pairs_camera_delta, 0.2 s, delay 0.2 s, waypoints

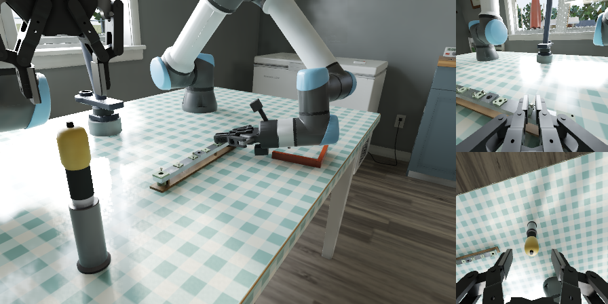R -178 -79 341, -3 92 39, -75 24 -62, 63. L -11 -40 845, -97 6 23, 19 -36 91, 11. Camera 342, 3 -92 -39

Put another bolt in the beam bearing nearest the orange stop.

R: position x=+0 y=+0 z=+0 rotation rx=+0.9 ry=+0.4 rz=+0.3 | L: position x=+6 y=-27 z=-5 rotation rx=-0.1 ry=-0.1 rz=+0.0
